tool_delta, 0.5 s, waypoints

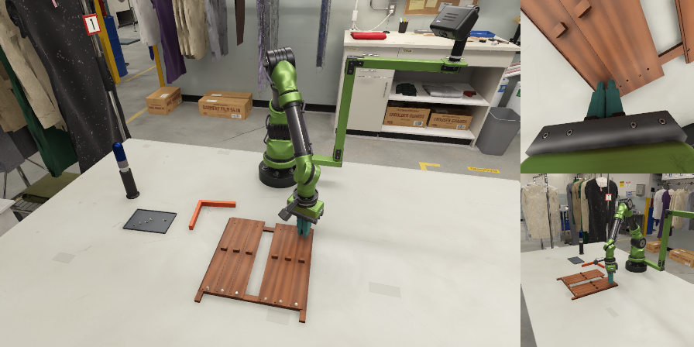R 121 657 657, 3 100 5, -82 0 57, 6. Camera 691, -1 56 83, 100 2 0

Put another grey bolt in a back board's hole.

R501501505500500500494
